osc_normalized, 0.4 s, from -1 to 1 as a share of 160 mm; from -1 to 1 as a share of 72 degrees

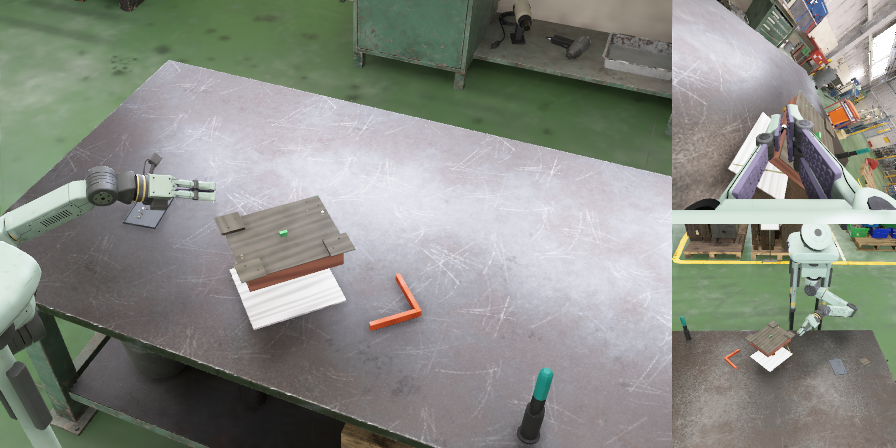R 755 -141 239, 62 -71 -34, -31 -61 73, 6. Base. Camera -396 -983 1448, 66 29 -69, 39 -92 -1

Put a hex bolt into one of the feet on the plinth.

[-0.103, -0.303, -0.011, 0.048, -0.310, -0.063, 1.00, 0.000, 0.000, 0.000]
